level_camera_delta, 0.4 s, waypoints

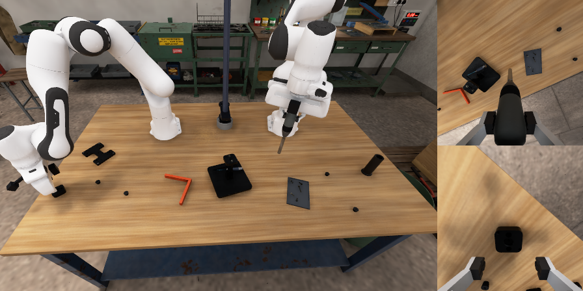R -703 706 494, -1 100 0, -66 0 75, 65. L 263 404 576, 0 100 1, 89 1 -46, 36. Camera 770, 1 69 72, 100 -1 0

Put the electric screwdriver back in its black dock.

R500500500 L660503516500500499465
